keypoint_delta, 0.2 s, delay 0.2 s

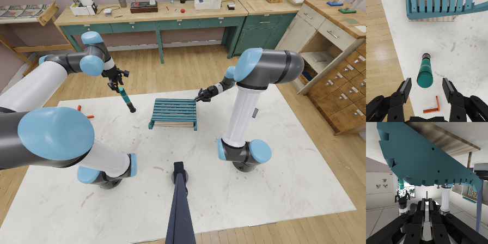R 108 715 603, -88 10 -46, 47 3 -88, 6. L -395 581 589, 0 100 0, -3 0 -100, 62. Camera 847, 0 87 50, 100 0 0

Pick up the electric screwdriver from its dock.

R501503501503502495497502505 L500500500
